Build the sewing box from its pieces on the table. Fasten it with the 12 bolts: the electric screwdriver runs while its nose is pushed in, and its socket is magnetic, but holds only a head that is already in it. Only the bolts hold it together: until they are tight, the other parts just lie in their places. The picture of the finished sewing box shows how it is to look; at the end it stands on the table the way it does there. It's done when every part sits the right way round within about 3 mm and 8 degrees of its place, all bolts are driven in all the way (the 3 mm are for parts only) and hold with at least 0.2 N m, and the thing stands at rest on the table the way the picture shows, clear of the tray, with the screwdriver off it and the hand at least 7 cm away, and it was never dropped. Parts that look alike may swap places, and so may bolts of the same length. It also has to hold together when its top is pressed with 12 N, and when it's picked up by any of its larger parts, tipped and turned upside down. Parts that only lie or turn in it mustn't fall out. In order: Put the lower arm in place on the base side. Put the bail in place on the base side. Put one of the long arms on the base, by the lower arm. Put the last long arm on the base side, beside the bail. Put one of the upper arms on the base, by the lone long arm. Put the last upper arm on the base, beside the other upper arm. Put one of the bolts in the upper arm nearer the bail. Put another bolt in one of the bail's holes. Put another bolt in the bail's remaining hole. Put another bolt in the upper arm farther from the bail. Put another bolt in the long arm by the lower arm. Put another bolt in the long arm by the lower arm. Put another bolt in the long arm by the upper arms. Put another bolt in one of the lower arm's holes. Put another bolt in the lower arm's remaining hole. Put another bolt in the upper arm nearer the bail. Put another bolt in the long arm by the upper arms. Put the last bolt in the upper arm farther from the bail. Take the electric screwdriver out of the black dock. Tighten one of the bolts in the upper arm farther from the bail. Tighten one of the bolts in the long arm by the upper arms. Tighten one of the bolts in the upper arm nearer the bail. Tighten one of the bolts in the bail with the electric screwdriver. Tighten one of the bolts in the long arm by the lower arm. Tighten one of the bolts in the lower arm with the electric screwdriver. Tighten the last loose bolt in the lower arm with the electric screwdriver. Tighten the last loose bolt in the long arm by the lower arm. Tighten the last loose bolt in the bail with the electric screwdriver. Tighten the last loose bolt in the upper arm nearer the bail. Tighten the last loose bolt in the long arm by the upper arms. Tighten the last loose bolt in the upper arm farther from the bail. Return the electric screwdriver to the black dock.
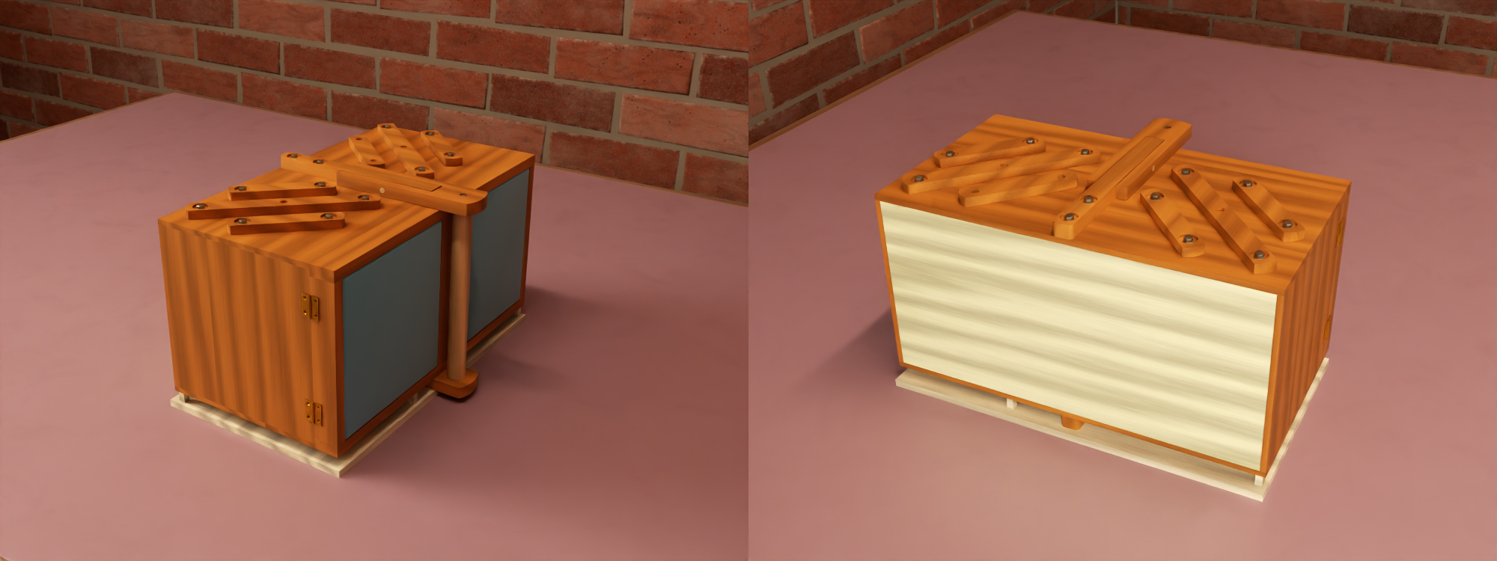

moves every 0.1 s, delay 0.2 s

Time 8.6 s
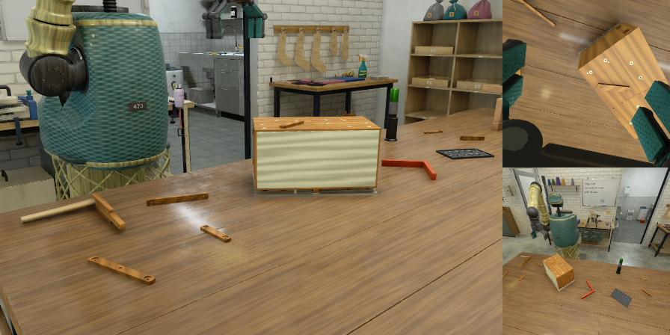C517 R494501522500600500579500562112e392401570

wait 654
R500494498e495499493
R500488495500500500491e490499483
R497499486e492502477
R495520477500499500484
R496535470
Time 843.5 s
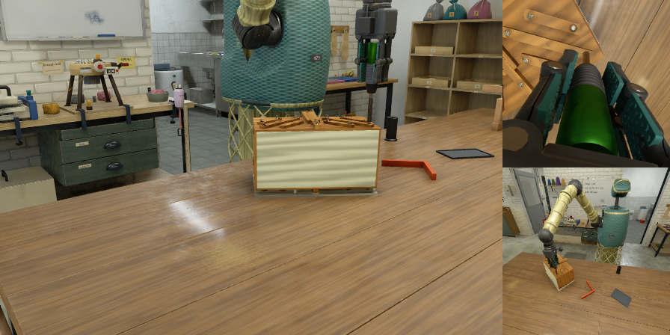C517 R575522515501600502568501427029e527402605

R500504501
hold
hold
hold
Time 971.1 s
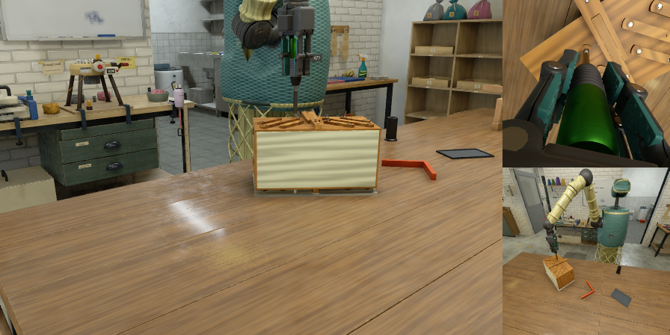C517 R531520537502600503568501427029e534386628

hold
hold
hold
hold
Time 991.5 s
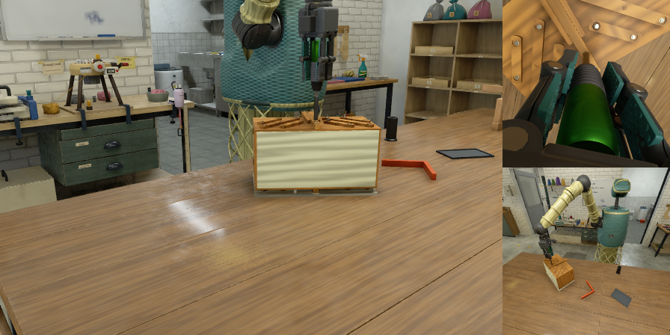C517 R543521519502600503568501427029e540396617

hold
R500503500
R500504501
hold
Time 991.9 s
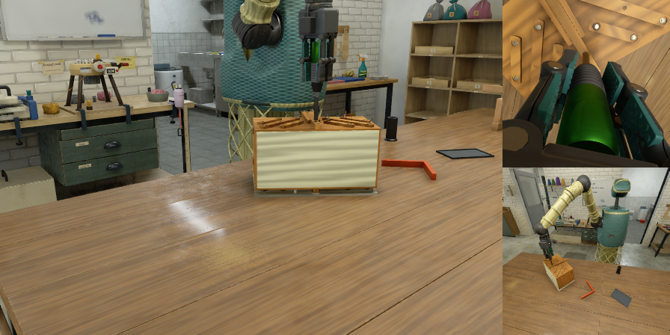C517 R543522519502600502568501427029e540396617

hold
hold
R500504500
hold
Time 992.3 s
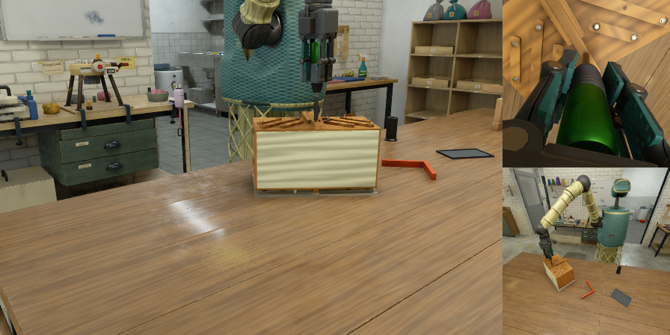C517 R543522519502600502568500427029e540396617

hold
R501504500
hold
hold
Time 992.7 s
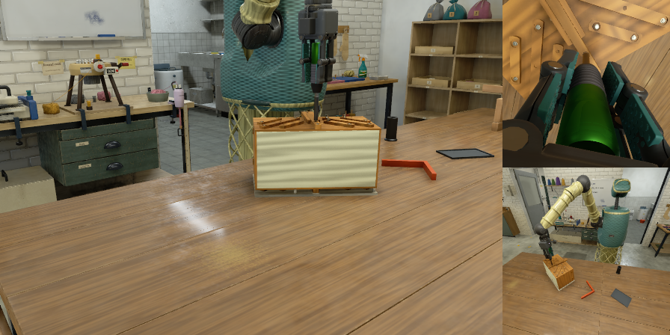C517 R543522519502600503568500427029e540396616

R500504500
hold
hold
hold
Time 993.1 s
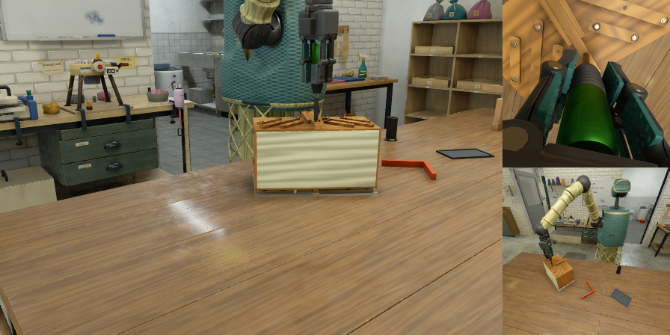C517 R543522519502600503568501427029e540396616

hold
R500504500
hold
hold
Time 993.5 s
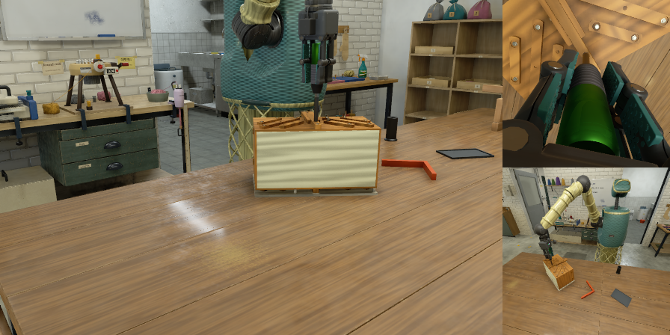C517 R543522519502600503568501427029e540396616

hold
R501504501
hold
hold
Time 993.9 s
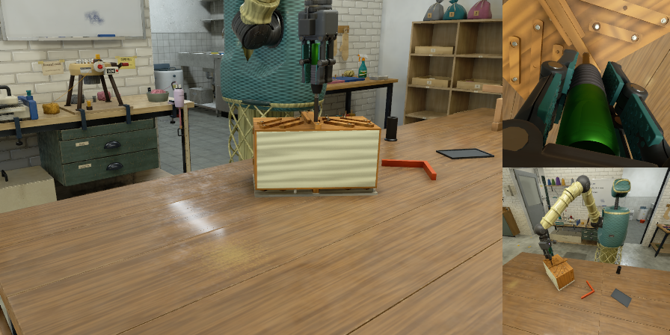C517 R543523519502600503568501427029e540396616

R500504500
hold
hold
hold
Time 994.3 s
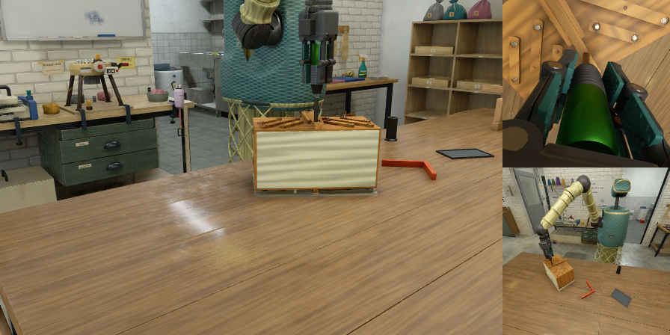C517 R543523519502600503568501427029e540396616

hold
R500505500
hold
R500504500
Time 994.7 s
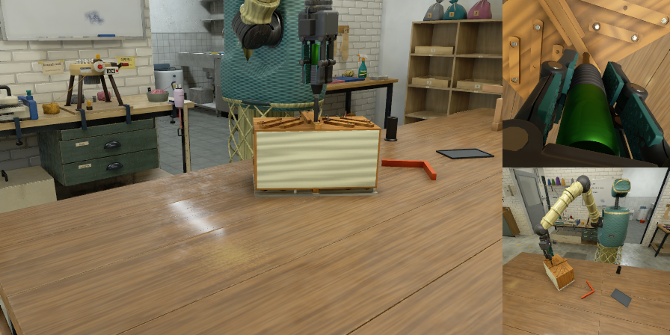C517 R543523519502600503568501427029e540396616

hold
hold
hold
hold
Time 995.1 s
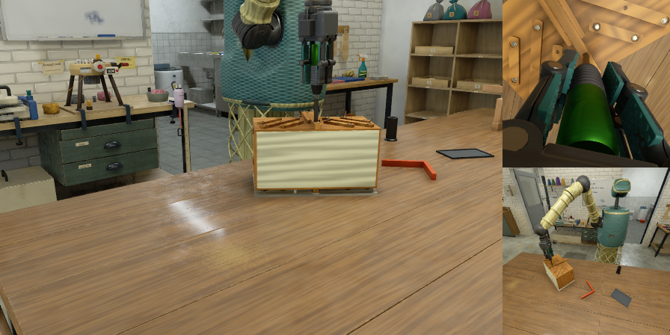C517 R543523519502600503568501427029e540397616

hold
R501504500
hold
hold
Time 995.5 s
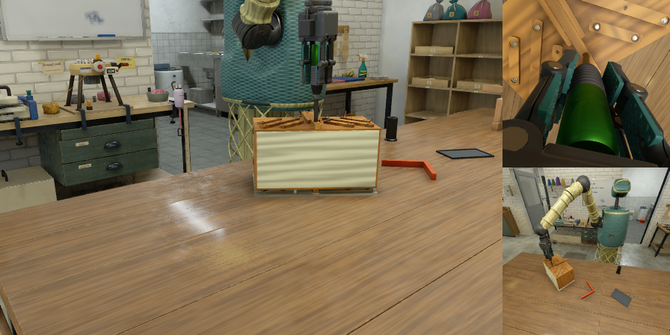C517 R543523519502600503568501427029e540397616

R500504501
hold
R500504500
R500504500501500500500
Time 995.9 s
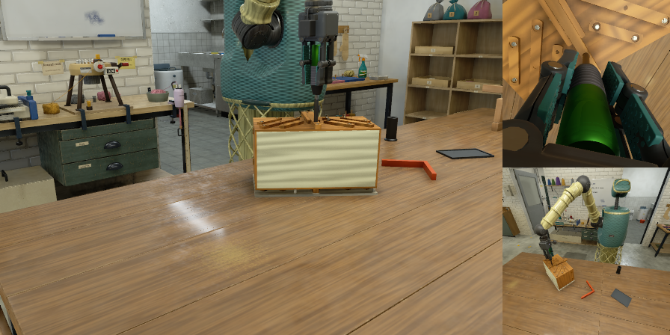C517 R543523519502600502568500427029e540397616

hold
R501505501
R501504501
hold
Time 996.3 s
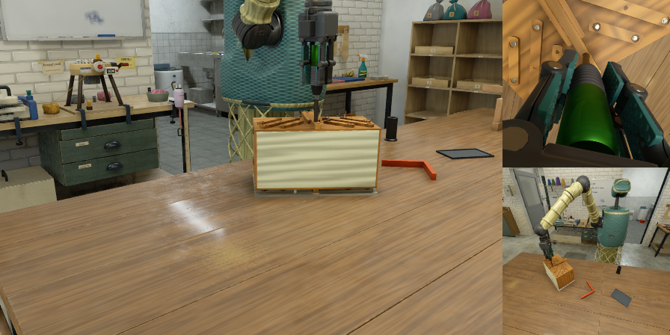C517 R543523519502600503568501427029e540397616

R500504500
hold
R500505501
hold
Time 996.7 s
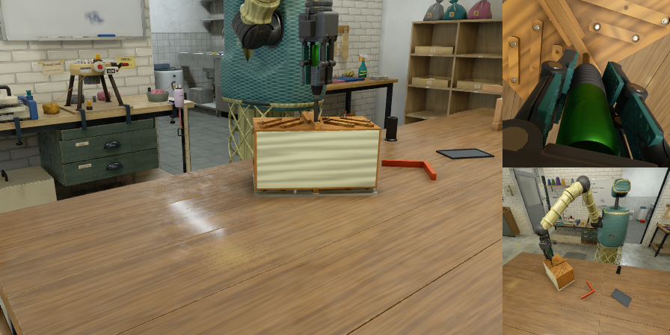C517 R543523519502600503569501427029e540397616

hold
R501504500
hold
hold
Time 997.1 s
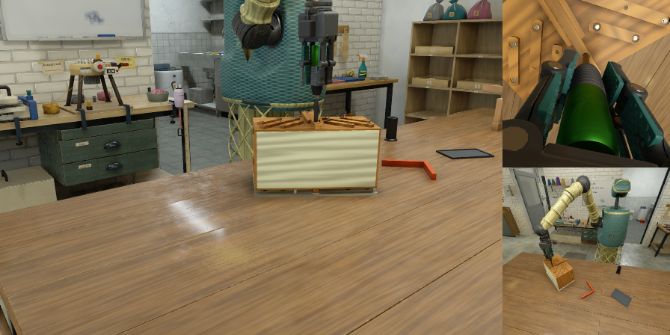C517 R543524519502600503568501427029e540397616

R500505501
hold
hold
hold
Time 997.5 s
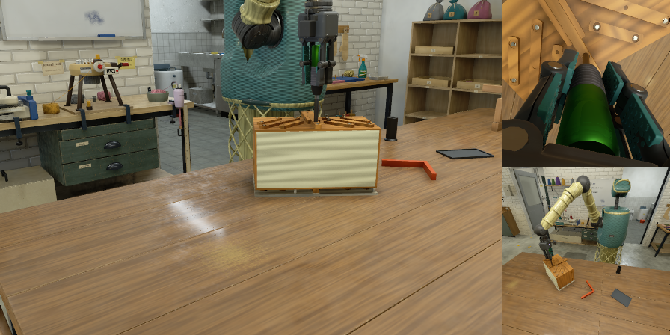C517 R543524519502600503568501427029e540397616

hold
Re489500496
R500502500
R499494500
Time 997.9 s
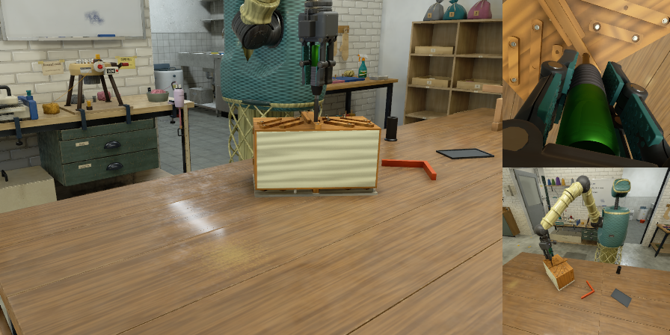C517 R543524519502600503568501427029e540397616

R501487502
R505484505
R510483509
R517491514
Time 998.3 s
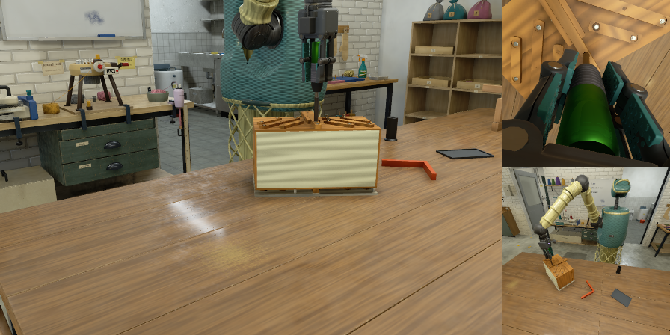C517 R543521519502600503568501427029e537395616

R519497515
R516500511
R510499507
R505501504
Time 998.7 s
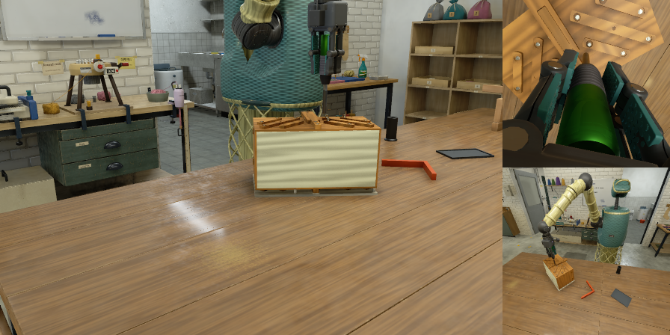C517 R549518524502600503568501427029e541392622

R502501502
hold
hold
hold
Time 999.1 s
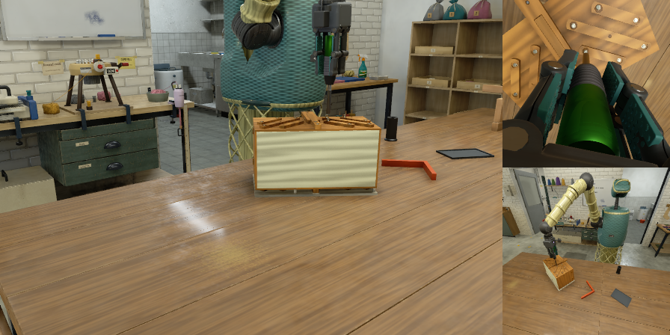C517 R551518525502600503568501427029e542392623

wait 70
R500502502
R501505503
R501508503
R501509501
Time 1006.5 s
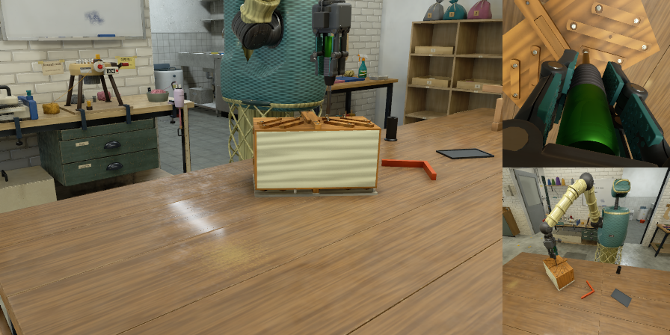C517 R551519526502600503568501427029e542392623

R500508501
R500506501
hold
R500503500
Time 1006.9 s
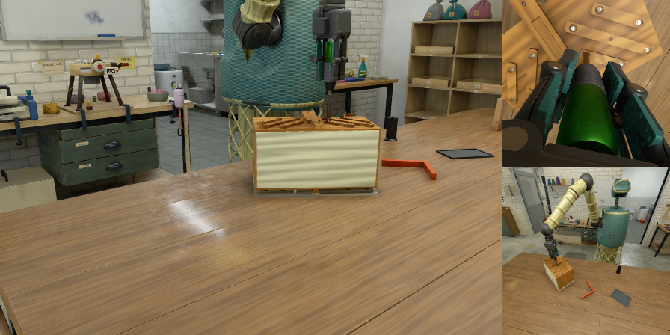C517 R552522526502600503568501427029e543393621

hold
R500503501
hold
hold
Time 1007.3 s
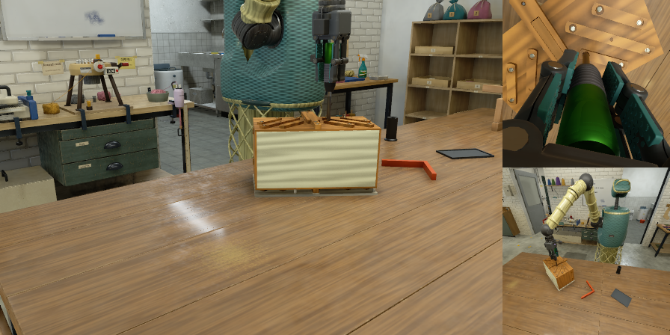C517 R552522526502600503568501427029e543393621

R500504500
hold
hold
hold
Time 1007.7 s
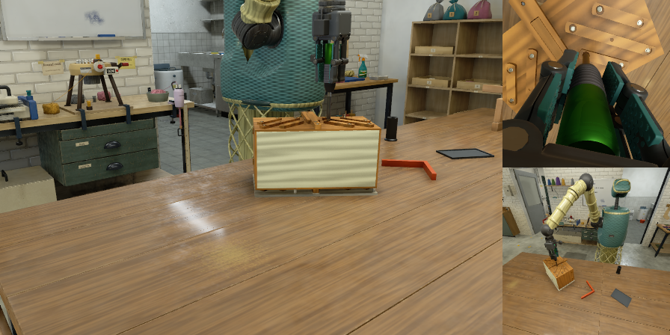C517 R552523526502600503568501427029e543394621

hold
R501504501
hold
hold
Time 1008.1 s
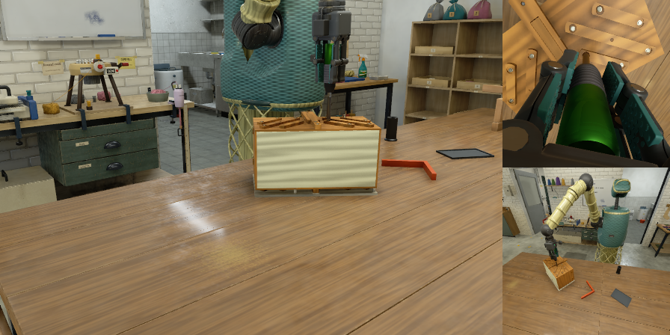C517 R552523526502600503568501427029e543394621

hold
R500504500
hold
hold
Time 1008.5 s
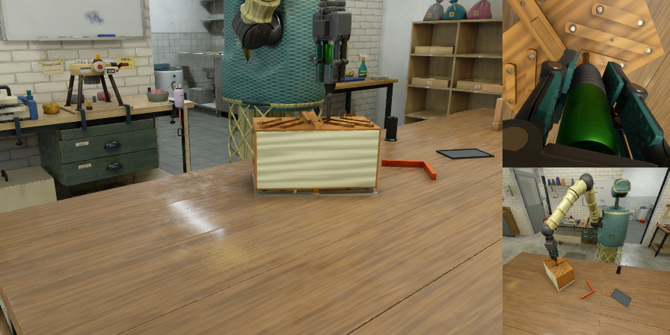C517 R552523526502600503568501427029e543394621

R500504501
hold
hold
hold
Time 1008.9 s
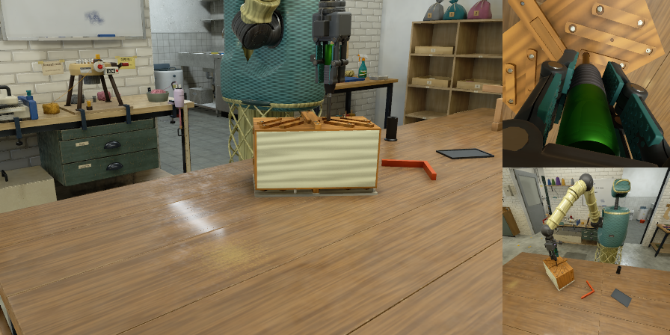C517 R552523526502600503568501427029e543394621

hold
R501504501
hold
hold
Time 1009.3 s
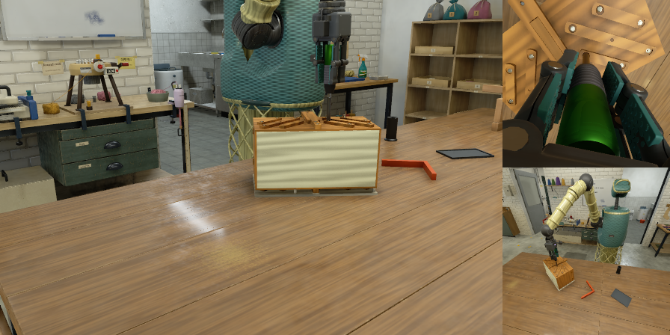C517 R552523526502600503568501427029e543394621

R500504500
hold
hold
R500504501
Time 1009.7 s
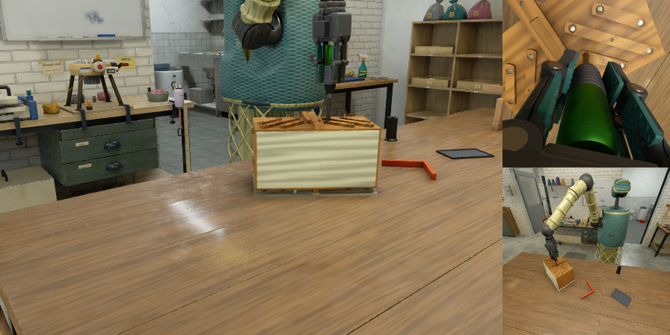C517 R552524526502600503568501427029e543394621

hold
hold
hold
R500505501
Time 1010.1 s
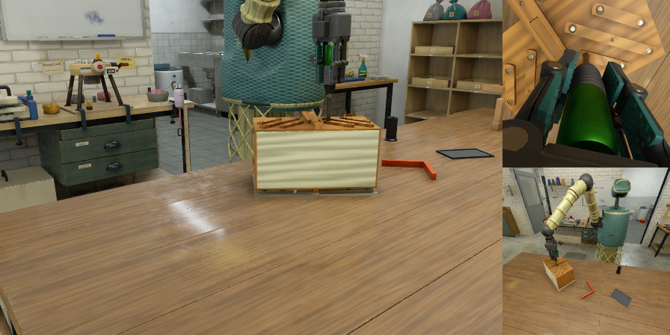C517 R552524526502600503568500427029e543394621

hold
R501504501
hold
hold
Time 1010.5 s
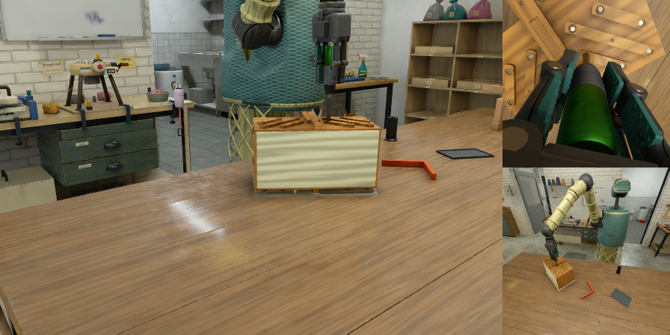C517 R552524526502600502568500427029e543394621

hold
R500504500
hold
hold
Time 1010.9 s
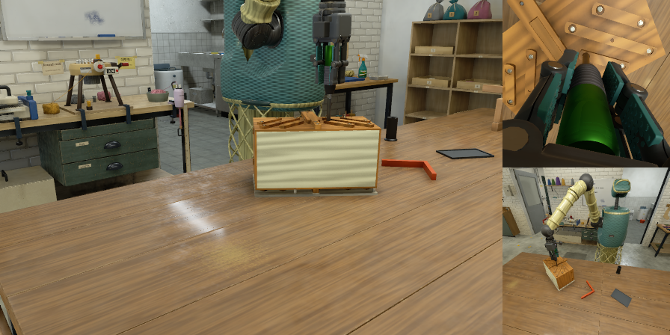C517 R552524526502600502568501427029e543394621

R500504501
hold
R500504501
hold
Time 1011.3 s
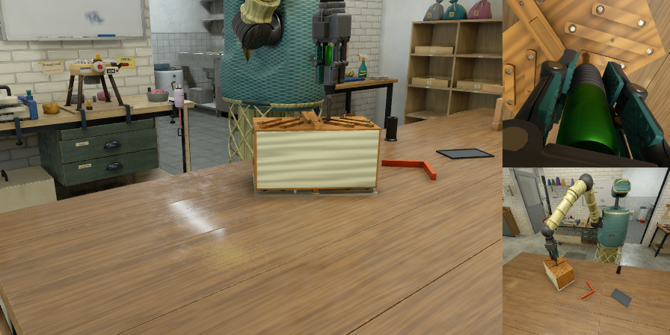C517 R552524526502600503568501427029e543394621

hold
R501505501
hold
R500504501
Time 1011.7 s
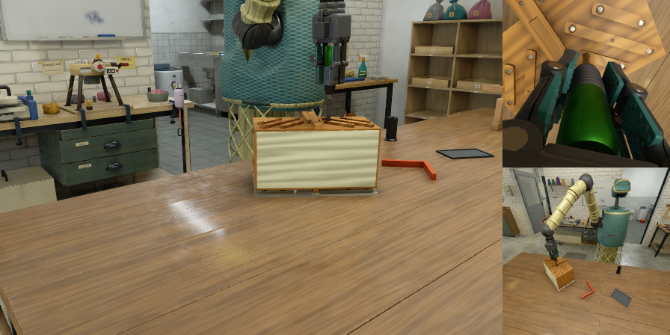C517 R552524526502600503568501427029e543394621

hold
hold
hold
R501505501
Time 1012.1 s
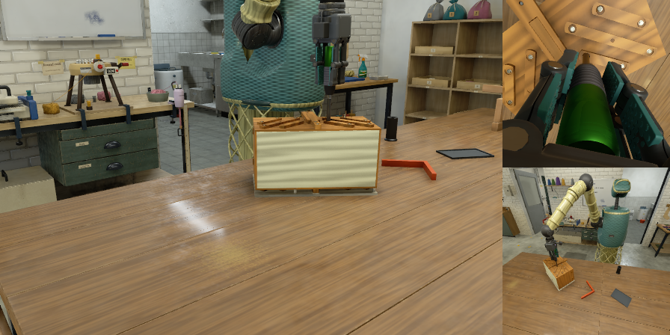C517 R552524526502600503568500427029e543394621

hold
hold
R500504501
hold
